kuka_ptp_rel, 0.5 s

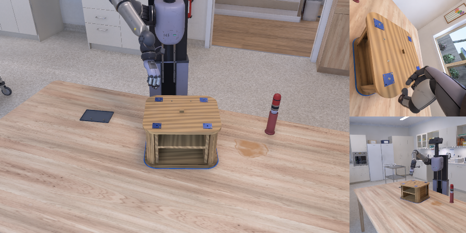R joints 131 22 32 88 -70 -32 25, 603 -106 246, 0 -18 -98, 92 39 -7, 3, tips 14 28 90, 15 51 92, 5 37 62, -9 34 56. Torso joints 783. Base. Camera 1817 -101 912, -83 6 -56, 7 100 1

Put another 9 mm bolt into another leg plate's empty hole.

PTP_REL {A1 -0.09, A2 0.01, A3 0.04, A4 -0.11, A5 0.04, A6 -0.03, A7 -0.10}
GRIP(3.0)
SET_base({forward -2.8, left 62.3, turn_left -15.43})
